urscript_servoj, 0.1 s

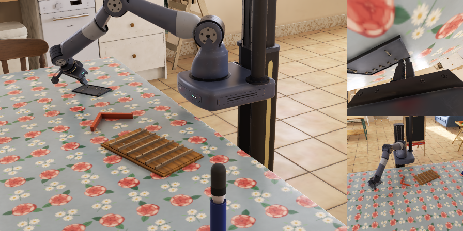R joints 35 77 47 -43 75 -44, 446 -446 30, -52 -44 -74, 51 -85 15, 6. Torso joints 499. Base. Camera 1001 1652 773, -39 -83 -40, -90 44 -3
servoj([0.6072, 1.3380, 0.8246, -0.7459, 1.3017, -0.7599])
rq_move(241)
set_torso([0.499])
set_base([0.000, 0.000, 0.0000])

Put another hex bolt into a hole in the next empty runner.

servoj([0.5896, 1.2761, 0.8896, -0.7422, 1.3117, -0.7109])
rq_move(254)
set_base([0.000, 0.000, -0.0001])
